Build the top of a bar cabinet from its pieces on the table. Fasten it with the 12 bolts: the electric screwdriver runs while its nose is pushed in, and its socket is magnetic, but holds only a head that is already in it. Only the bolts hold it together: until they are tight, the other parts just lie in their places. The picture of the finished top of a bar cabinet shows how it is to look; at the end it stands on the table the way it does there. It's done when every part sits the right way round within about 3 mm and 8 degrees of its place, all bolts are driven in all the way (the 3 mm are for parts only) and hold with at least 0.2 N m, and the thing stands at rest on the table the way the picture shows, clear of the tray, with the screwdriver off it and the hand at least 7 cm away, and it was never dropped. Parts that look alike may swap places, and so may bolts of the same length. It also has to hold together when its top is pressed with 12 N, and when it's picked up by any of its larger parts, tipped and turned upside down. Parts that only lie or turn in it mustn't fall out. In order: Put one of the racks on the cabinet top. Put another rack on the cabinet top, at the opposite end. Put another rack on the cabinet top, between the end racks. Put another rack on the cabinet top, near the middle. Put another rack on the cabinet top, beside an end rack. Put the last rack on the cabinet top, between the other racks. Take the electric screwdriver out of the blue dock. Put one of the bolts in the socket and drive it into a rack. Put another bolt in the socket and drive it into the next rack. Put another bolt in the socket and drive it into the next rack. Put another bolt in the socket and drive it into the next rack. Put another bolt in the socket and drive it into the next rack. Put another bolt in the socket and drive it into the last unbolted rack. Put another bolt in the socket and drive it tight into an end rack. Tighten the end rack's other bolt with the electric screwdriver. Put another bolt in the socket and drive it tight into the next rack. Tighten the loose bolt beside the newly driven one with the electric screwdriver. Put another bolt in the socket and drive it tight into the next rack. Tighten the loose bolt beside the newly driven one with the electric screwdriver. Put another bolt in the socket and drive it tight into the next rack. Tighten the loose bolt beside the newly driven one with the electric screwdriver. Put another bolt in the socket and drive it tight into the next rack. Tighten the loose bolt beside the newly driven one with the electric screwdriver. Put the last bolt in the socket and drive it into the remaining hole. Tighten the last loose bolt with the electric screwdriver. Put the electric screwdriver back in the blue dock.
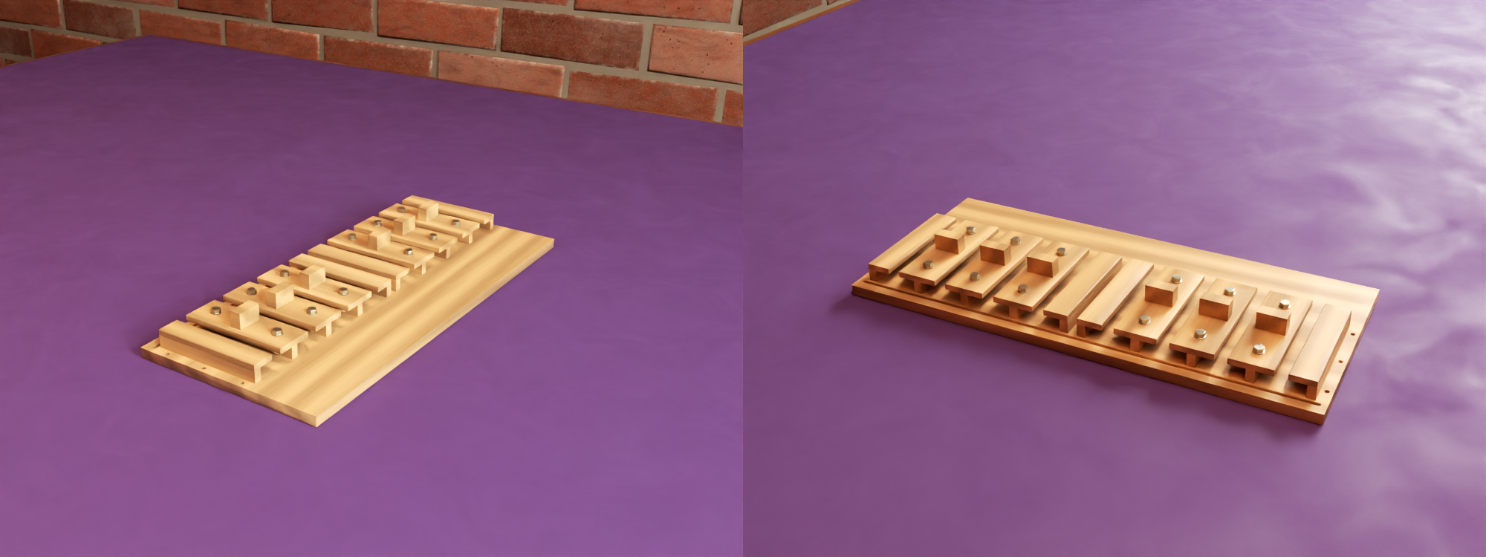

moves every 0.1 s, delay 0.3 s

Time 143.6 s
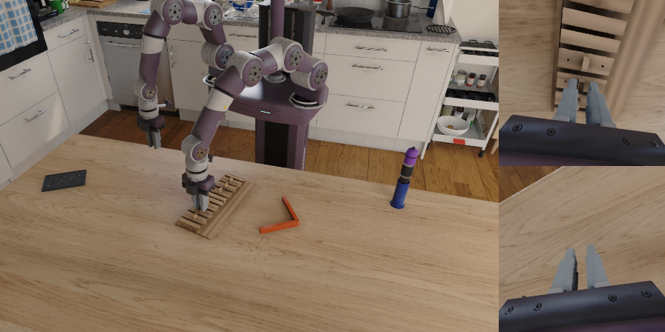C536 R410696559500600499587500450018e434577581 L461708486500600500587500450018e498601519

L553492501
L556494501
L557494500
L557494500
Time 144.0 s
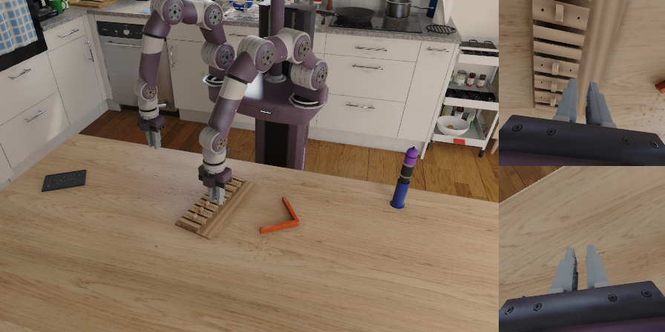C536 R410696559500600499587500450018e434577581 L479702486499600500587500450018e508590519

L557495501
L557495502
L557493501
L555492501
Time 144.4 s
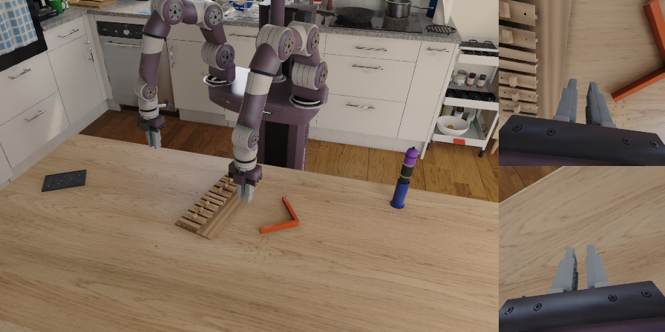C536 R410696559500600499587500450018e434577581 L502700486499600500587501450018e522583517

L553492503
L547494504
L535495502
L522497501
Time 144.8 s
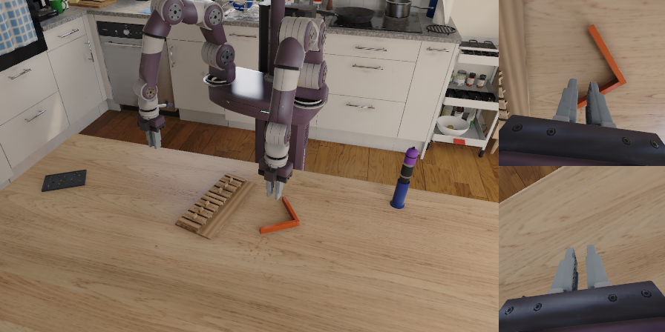C536 R410696559500600499587500450018e434577581 L525697487499600500587501450018e535577517

hold
L503499500
hold
hold
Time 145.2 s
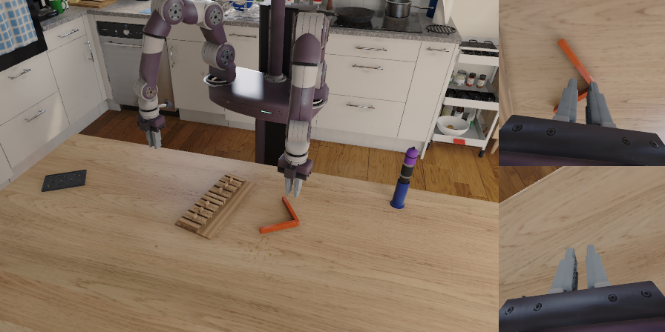C536 R410696559500600499587500450018e434577581 L535696487499600500587500450018e542576517

L501500501
hold
hold
L500499501
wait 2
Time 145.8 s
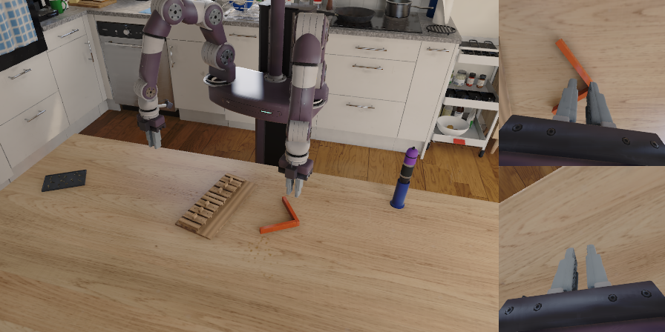C536 R410696559499600499587500450018e434577581 L535696487500600500587500450018e542576517

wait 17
L501498501
R500493501 L501493501
R501484501e500485499 L500485501e500486500
R501477501e498477498 L500477501e500477498
R500473500e498473497 L500473500e500473497
R500472500e499473499 L501472500e500473499
R500474501e500475499 L501474501e500475499
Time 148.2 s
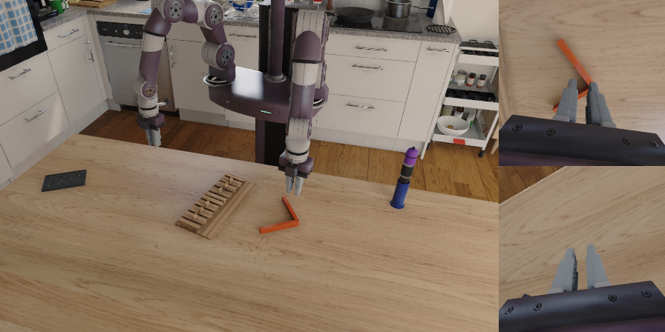C536 R410692559499600499587500450018e434571581 L535691487500600500587500450018e542570517

R501480501e500481499 L500480501
R501488501 L500489501
hold
hold
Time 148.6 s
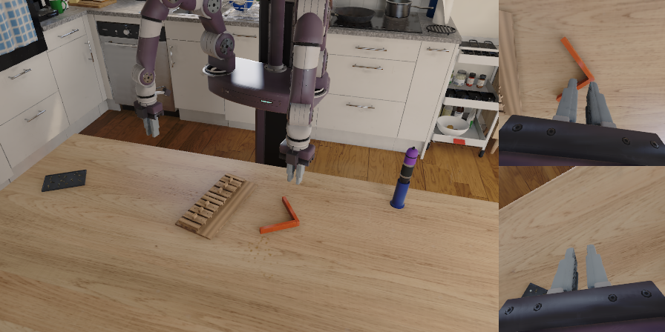C536 R410681559499600499587500450018e434560581 L535680487500600500587500450018e542559517

hold
R500499501
hold
hold
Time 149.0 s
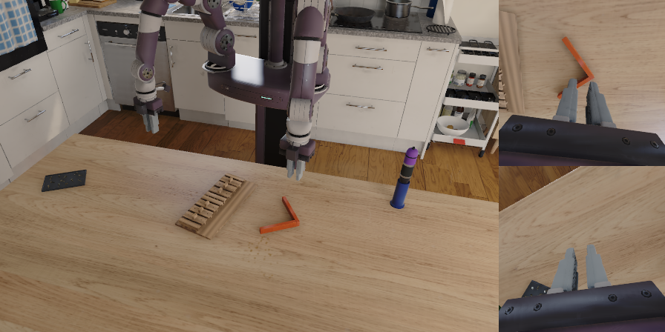C536 R410679559500600499587500450018e434560581 L535679487500600500587500450018e542559517

L502499501500499500540
L508497502500495500500
L517496504500490500500
L530494506500483500500
L542493506500477500500
L549492507500472500500
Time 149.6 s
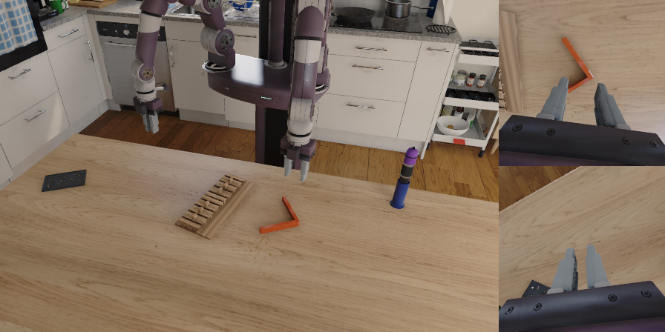C536 R410679559500600499587500450018e434560581 L537678487500600500589500455058e544558518

L553491508500470500500
L554490510500469499500
L554490511500469499500
L552490510500469499500
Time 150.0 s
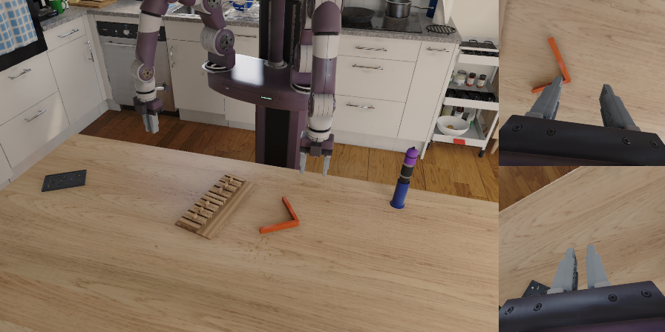C536 R410679559500600499587500450018e434560581 L555676490499600500599501488058e556555521

L551490509500469499500
L553489508500469498500
L555489509501469498500
L555490509501469499500
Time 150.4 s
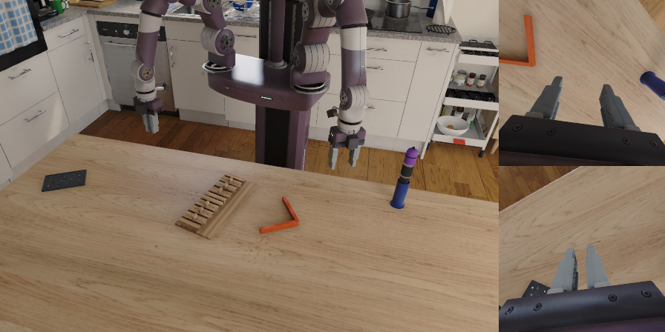C536 R410679559500600499587500450018e434560581 L577672494499600499595502533058e568553526

L554492509500469499500
L553492509500469499500
L553491509501469499500
L551491509501470499500
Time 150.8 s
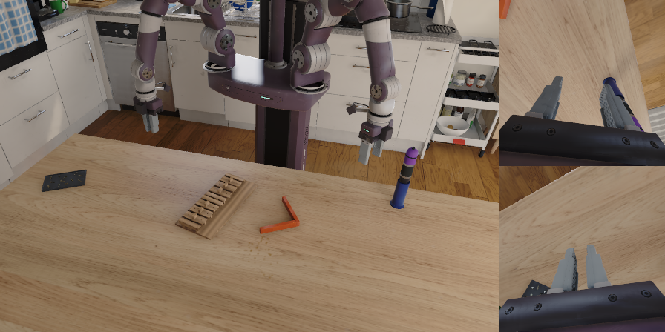C536 R410679559500600499587500450018e434560581 L599668497499600499571501571058e579553530

L546491508500473499500
L536493506500479499500
L526496505500486499500
L514497503
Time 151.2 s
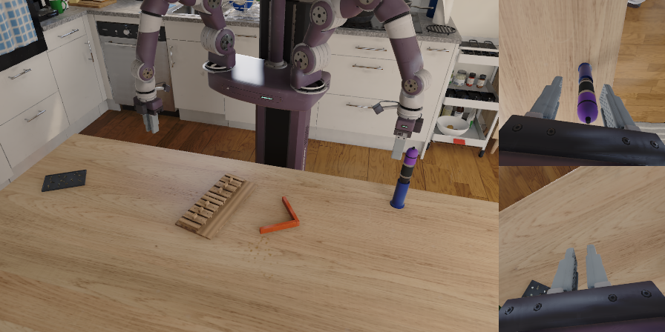C536 R410679559500600499587500450018e434560581 L621665501499600499534501594058e589555533

L504498501500498499500
L500499501
hold
hold
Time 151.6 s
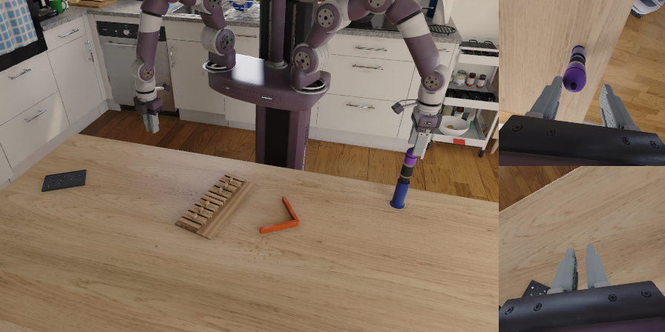C536 R410679559499600499587500450018e434560581 L630663502500600499517501598058e593556534

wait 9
L498500499
L495501496
L493508494
L492518494
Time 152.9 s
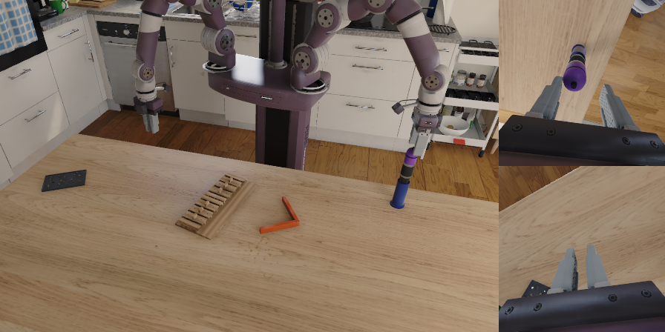C536 R410679559499600499587500450018e434560581 L630663502500600499517501599058e593556533

L495527496
L499531499
L500528501
L500521501
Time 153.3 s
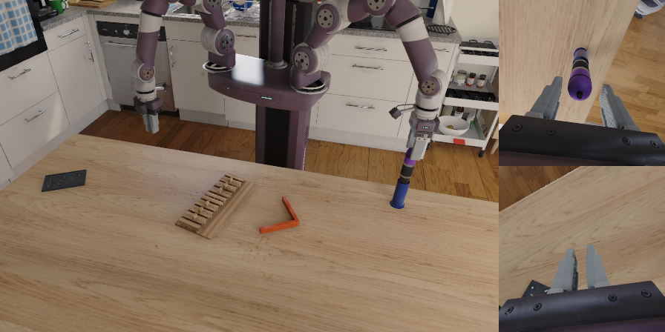C536 R410679559499600499587500450018e434560581 L627669499500600500517500599058e594560530

L499511500500500499500
hold
L499499501
L500499502500500500460
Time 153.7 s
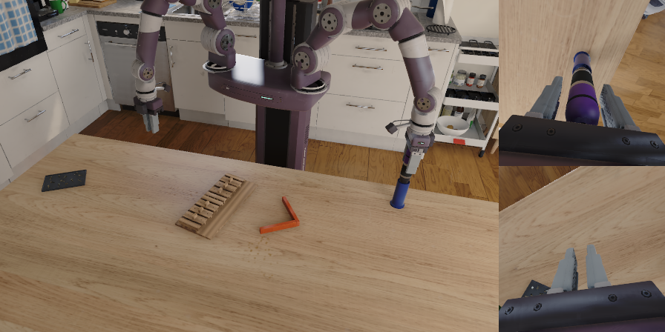C536 R410679559499600499587500450018e434560581 L628680499500600500517500599058e597566527

L500499502500500500460
L500499501500500500460
L500499500499500500490
L500499500499500500490
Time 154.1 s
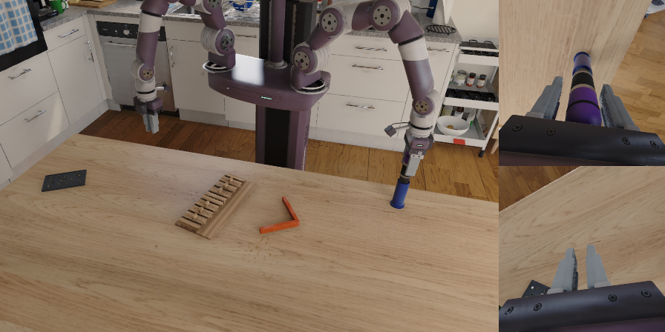C536 R410679559499600499587500450018e434560581 L627680499500600500517500599035e597566527

L500499500500500500490
hold
hold
hold
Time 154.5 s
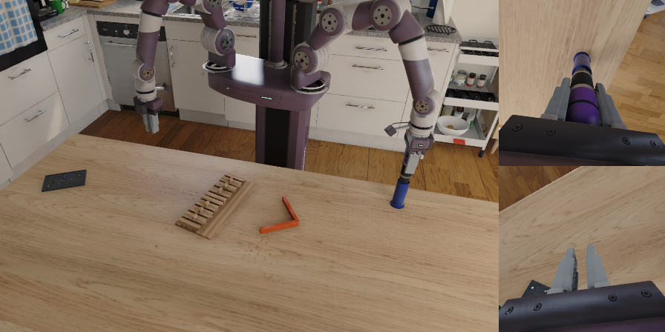C536 R410679559499600499587500450018e434560581 L628680499500600500517500599036e597567527

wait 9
L499495501
L500489501
L500479500
L499469500
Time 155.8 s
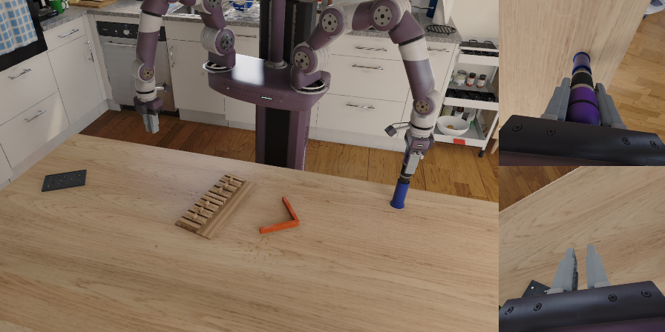C536 R410679559499600499587500450018e434560581 L628680499500600500517500599036e597566527

L498463501
L499461501
L499461501
L499461501
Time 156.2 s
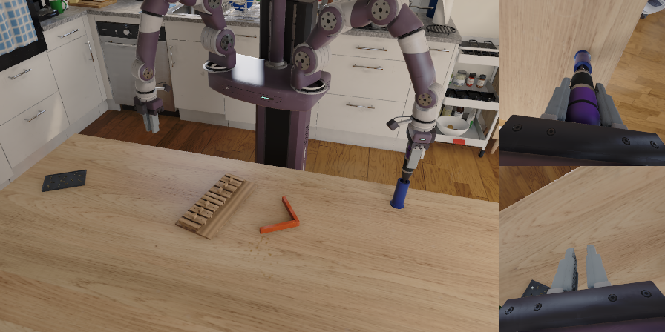C536 R410679559499600500587500450018e434560581 L627671499500600500517500599036e593559530

L490468500
L479476498
L465487497
L452496496
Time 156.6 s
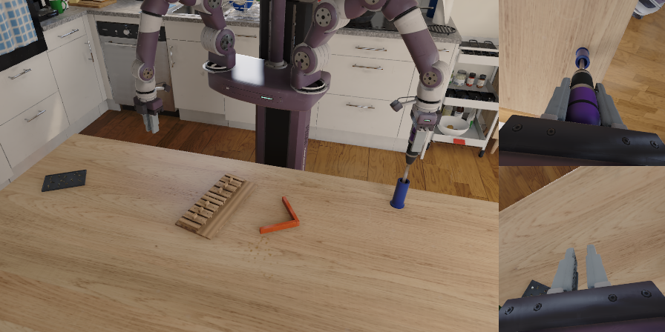C536 R410679559499600500587500450018e434560581 L627656499501600500517500599036e587551535

L445502495
L443504495
L443504495
L443504494
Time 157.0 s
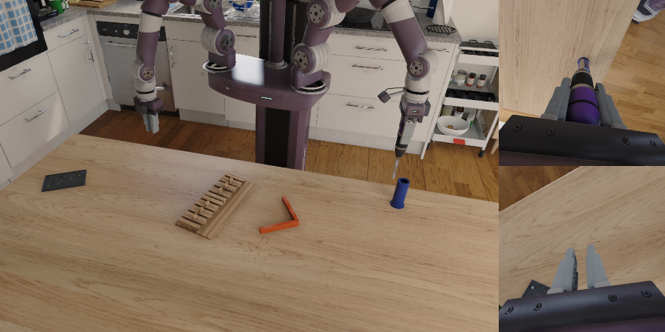C536 R410679559499600500587500450018e434560581 L611652497501600500517500599036e576547536

L443504493
L444504493
L444504494
L445503495499500501500
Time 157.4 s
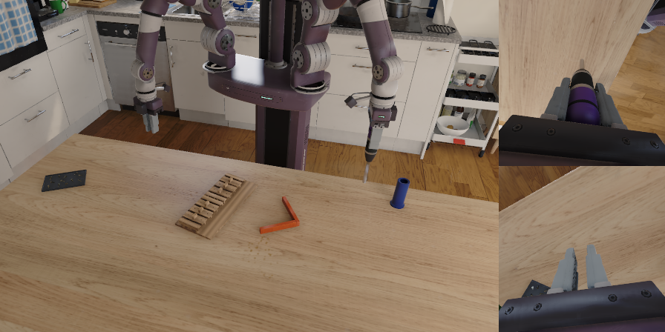C536 R410679559499600500587500450018e434560581 L587655494501600500517500599036e566545535

L445503495
L446503495
L448504494
L450504492
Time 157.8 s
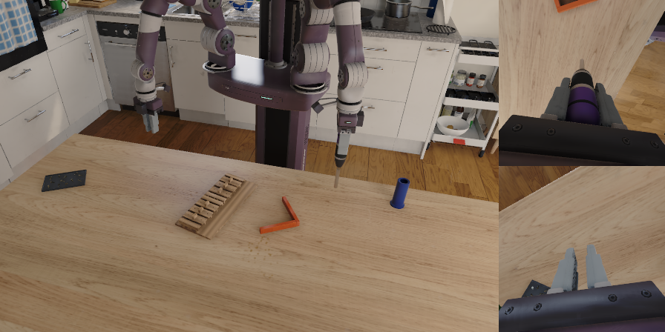C536 R410679559499600500587500450018e434560581 L564657491502600500517500599036e556545533

L459502493
L471500496
L484499499
hold
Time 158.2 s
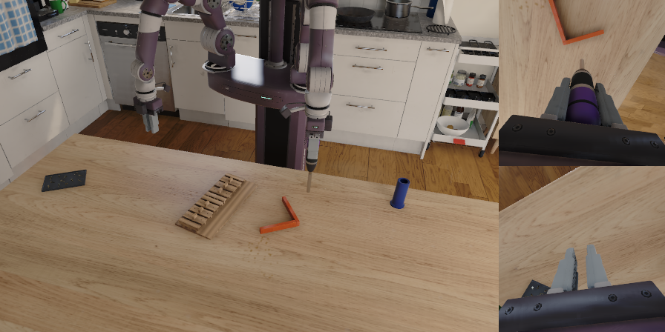C536 R410679559499600499587500450018e434560581 L542659487501600500517500599036e547547530

hold
hold
hold
hold
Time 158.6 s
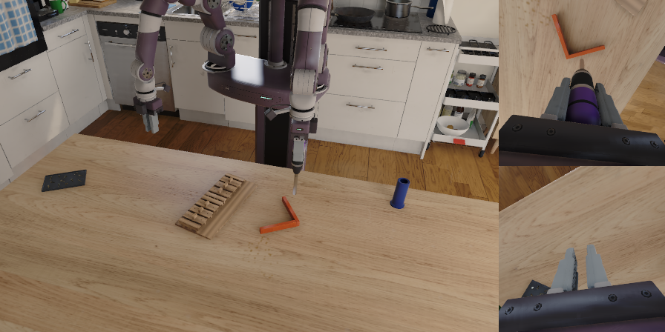C536 R410679559499600499587500450018e434560581 L536659487500600499517500599036e545547529

L500498501 B501496502
B502487506
B503476511
B504465516
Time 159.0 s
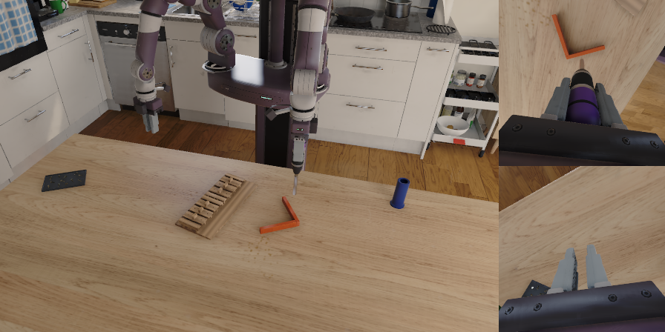C536 R410679559499600500587500450018e434560581 L536659487500600500517500599036e544547530

B506455521
B508447525
B509441528
B509436531
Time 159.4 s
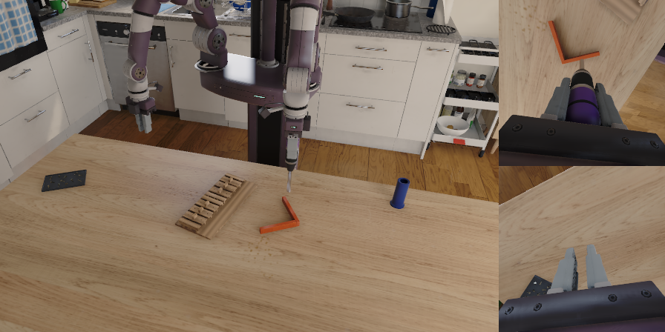C536 R399679559499600499589500454018e422560582 L529659493500600500512500599036e535547536

B510433532
B511432533
B510432532
B509435531
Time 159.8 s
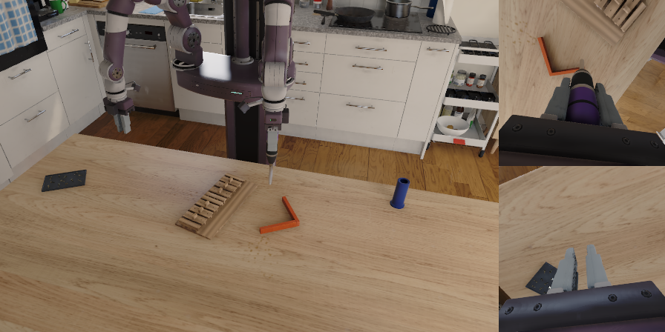C536 R379679558499600499593500462018e399560583 L514659503500600500504500600036e516547547

B509439529
B508445526
B507453522
B505463518
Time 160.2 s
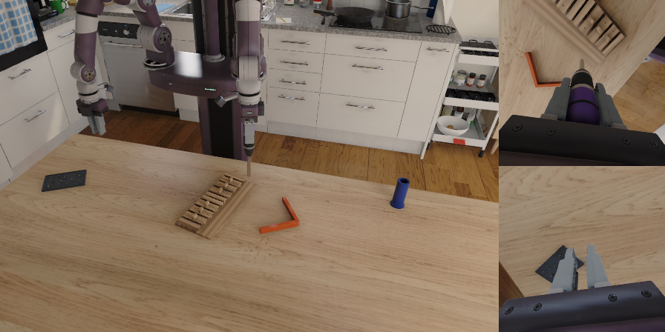C536 R357679556500600499596500471018e376560582 L496659513501600499495501600036e495547557

B504473513
B502483508
hold
hold
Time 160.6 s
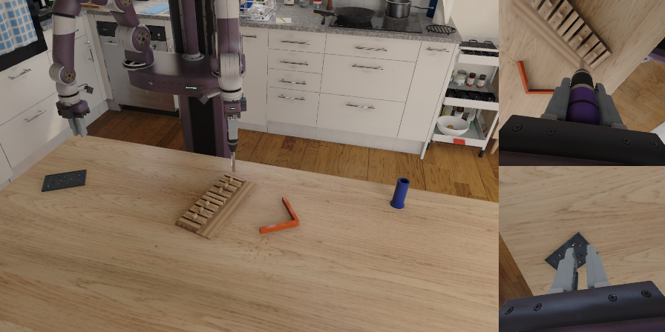C536 R344679553500600499597500476018e361560580 L485659518501600500489501599036e482547561

hold
hold
hold
hold
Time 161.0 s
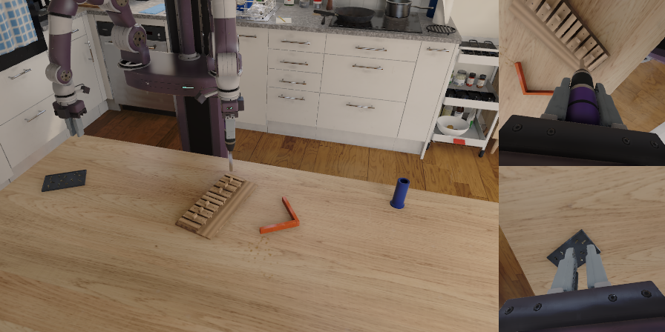C536 R343679553500600499597500477018e360560580 L485659519500600500488500599036e481547562

hold
hold
hold
hold
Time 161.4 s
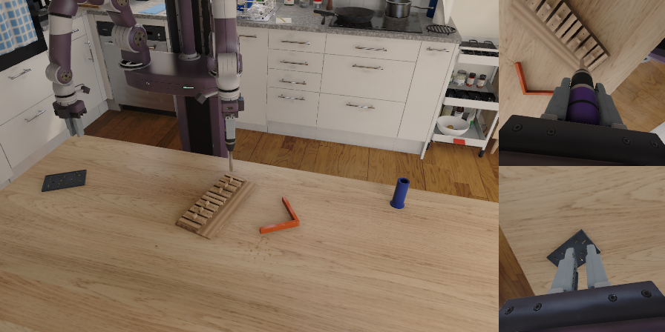C536 R343679552500600499597500477018e360560580 L485659519501600500489500599036e481547562

hold
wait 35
R498500498500498500491
R494501492500494500500
R488503482500489500500
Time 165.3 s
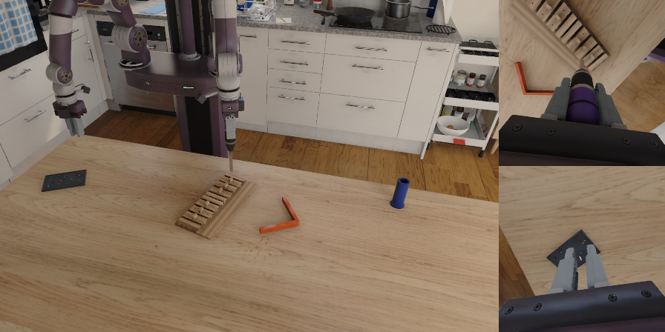C536 R343679552500600499597500477018e360560580 L485659519500600500489500599036e481547562

R481504471500482500500
R477506465500477500500
R475506463500476500500
R478505468499478500500
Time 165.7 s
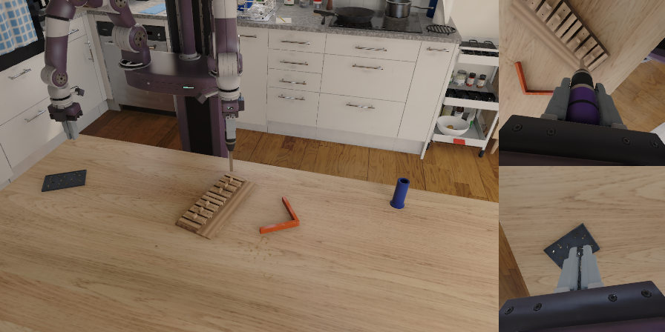C536 R338680545500600500600500492007e357564576 L485659519500600499489501599036e481547562

R484504476499484501500
R491502485499490501500
hold
R499499499
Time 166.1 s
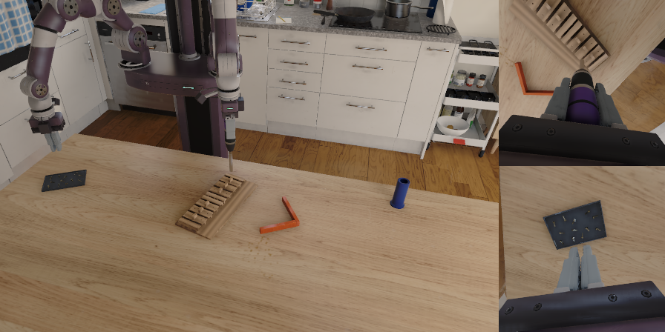C536 R329683531500600500597500523007e353572569 L485659518501600500489500599036e481547562

R500499501
hold
hold
hold
hold
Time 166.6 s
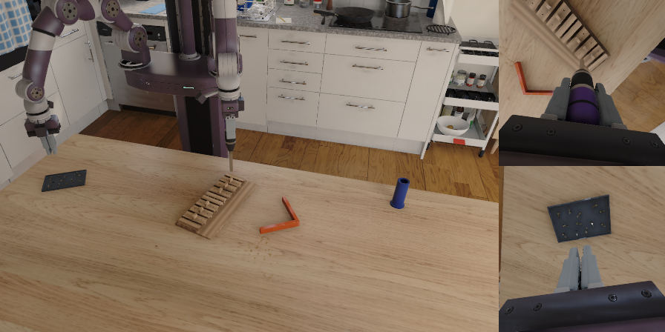C536 R328683529500600500596500526007e352573568 L485659519501600500489500599036e481547562

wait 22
R500501501500497499500
R501504501500491498500
R500509501499483496500
R499514501498474494500
R498519502497467493500
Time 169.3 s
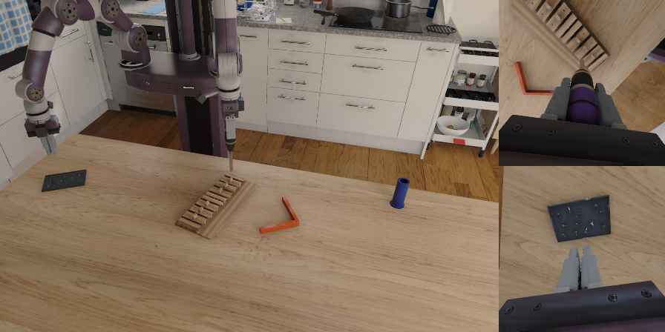C536 R329684529501600500595499532007e352574568 L485659519500600500489500599036e481547562

R498521503495463492500
R498521503493461492500
R497521504492460492500
R496522504492462492500
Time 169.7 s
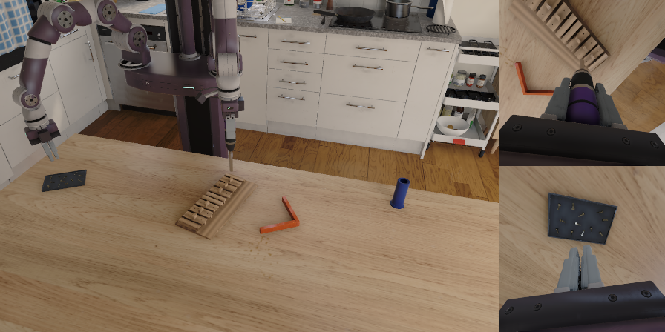C536 R328692530512599499571492570007e347581567 L485659519500600500489500599036e481547562

R493523503492467493500
R490523502493475495500
R489523500495484497500
R490520499497492499500
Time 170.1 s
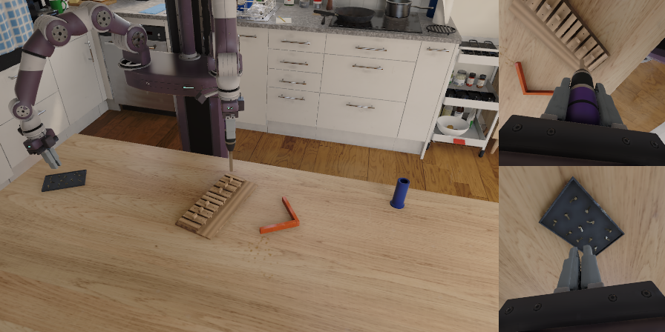C536 R326702531524597498524496597007e340593566 L485659519500600500489501599036e481547562

R493515499
R495508500
hold
hold
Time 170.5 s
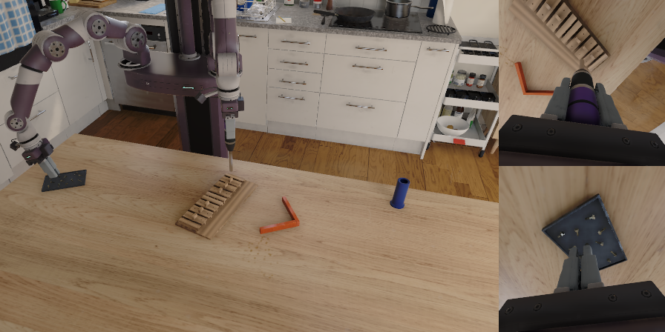C536 R322711530528596498508499600007e336603566 L485659519501600500489501599036e481547562

hold
hold
hold
hold
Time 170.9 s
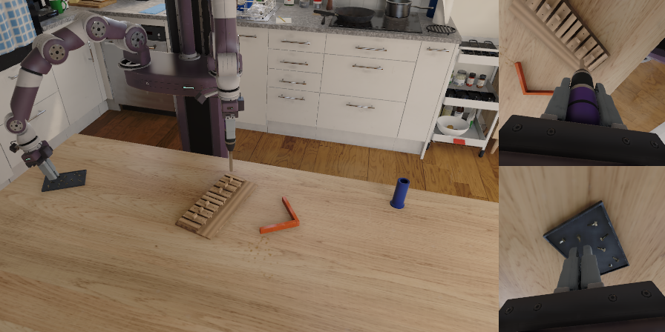C536 R321711530527596498509500600007e336604566 L485659519501600500489500599036e481547562

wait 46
R500500501
R500501501499499500500
R501503501
R501504500500498500500
R501505500
R500505500500499500500
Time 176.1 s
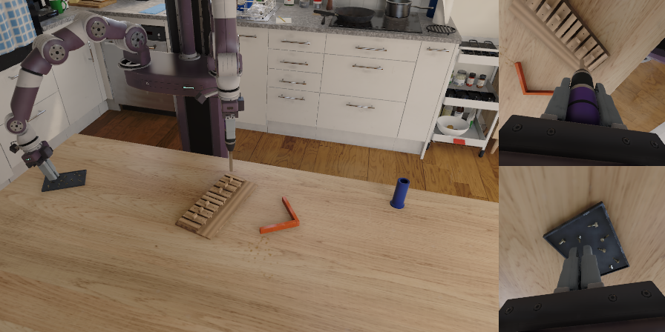C536 R321712530527596497508500600007e336605566 L485659519501600500489500599036e481547562

R500503501500499500500
hold
hold
hold
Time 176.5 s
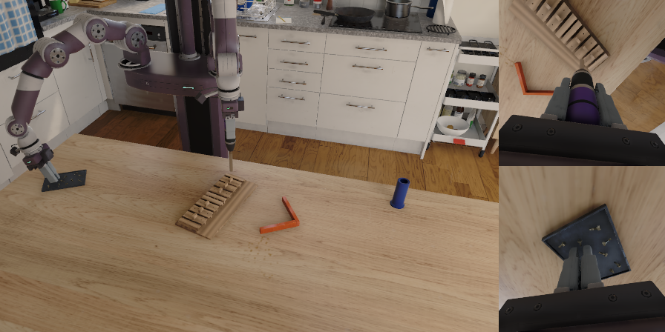C536 R321715530527596499506500600007e336607566 L485659519501600500489500599036e481547562

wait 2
R501501501
R501503501
R500503500
R500502500
R500501501
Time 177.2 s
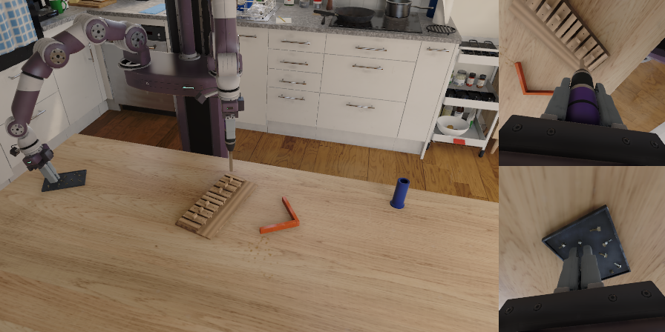C536 R321715530527596499505500600007e336608566 L485659519501600500489500599036e481547562

R500501501
R500501501
R501501501
R501499501
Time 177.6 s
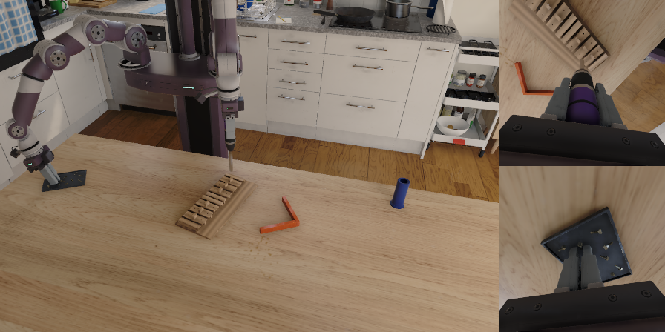C536 R321716530527596499505500600007e336609566 L485659519501600500489500599036e481547562

hold
hold
hold
hold
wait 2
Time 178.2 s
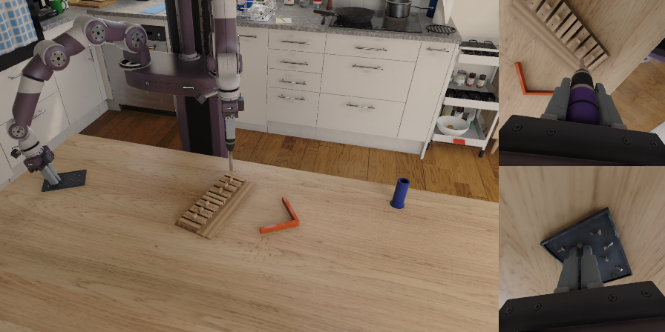C536 R321717530527596499505500600007e336609566 L485659519501600500489500599036e481547562

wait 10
R501498500
hold
hold
R500499501
hold
hold
hold
hold
hold
hold
hold
hold
hold
R500499501500500500493
L498498501500500501500
L495498501500500503500
